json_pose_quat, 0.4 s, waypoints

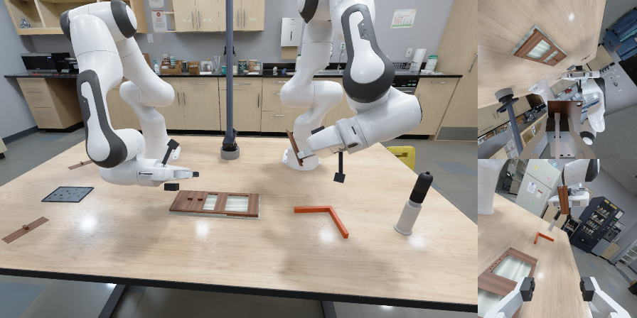R 471 -56 170, 0 100 0, 86 0 50, 55. L 462 274 244, -12 -85 -51, 77 -40 49, 5. Camera 1050 144 532, -88 -8 -46, -9 100 -1
{"right": {"position": [0.471, -0.056, 0.170], "rotation": [0.350, -0.355, -0.613, -0.612], "gripper": 0.055}, "left": {"position": [0.462, 0.274, 0.244], "rotation": [0.423, 0.795, 0.350, -0.258], "gripper": 0.005}}

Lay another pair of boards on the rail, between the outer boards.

{"right": {"position": [0.469, -0.053, 0.169], "rotation": [0.351, -0.354, -0.613, -0.612]}, "left": {"position": [0.461, 0.134, 0.202], "rotation": [0.542, 0.692, 0.361, -0.313], "gripper": 0.000}}
